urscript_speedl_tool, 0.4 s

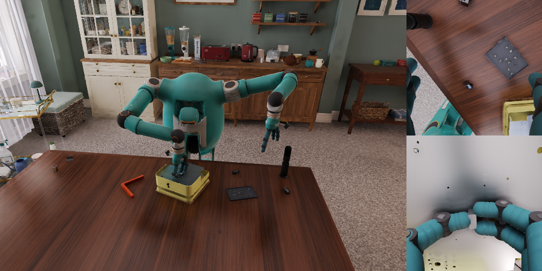R -113 831 1162, 3 100 4, 46 -5 89, 2, tips 0 -12 130, 12 7 131, -12 7 131. L 340 650 1185, 0 100 0, -59 0 -81, 126, tips 0 75 145, 12 -74 147, -12 -74 147. Base. Camera 922, 0 46 89, 100 -1 0

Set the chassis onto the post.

speedl(in_tool([0.001, 0.000, 0.011, 0.00, 0.00, 0.00]), a=5) # right
rq_move(255) # right
set_thumb([0.000, 0.000, 0.000]) # right
set_index([0.000, 0.000, 0.000]) # right
set_middle([0.000, 0.000, 0.000]) # right
speedl(in_tool([0.000, 0.000, 0.000, 0.00, 0.00, 0.00]), a=5) # left
rq_move(0) # left
set_thumb([0.000, 0.000, 0.000]) # left
set_index([0.000, 0.000, 0.000]) # left
set_middle([0.000, 0.000, 0.000]) # left
set_base([0.000, 0.000, 0.000])
